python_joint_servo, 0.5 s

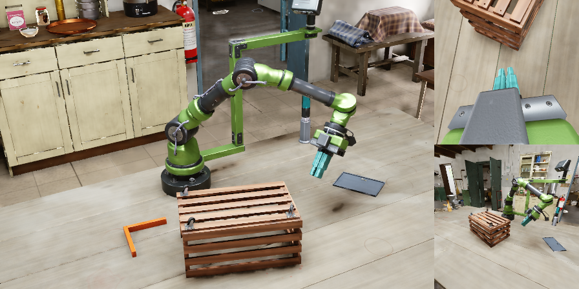R joints -39 42 21 76 -77 111 101, 357 283 150, 19 -56 -81, -95 -32 0, 6. Camera 1514 -548 981, -81 36 -46, 42 90 -4
arm.servo_j([-0.685, 0.726, 0.359, 1.318, -1.339, 1.940, 1.768])
arm.gripper.move(0.006)

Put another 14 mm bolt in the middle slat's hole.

arm.servo_j([-0.892, 0.788, -0.044, 1.379, -1.801, 2.276, 1.491])
arm.gripper.move(0.000)
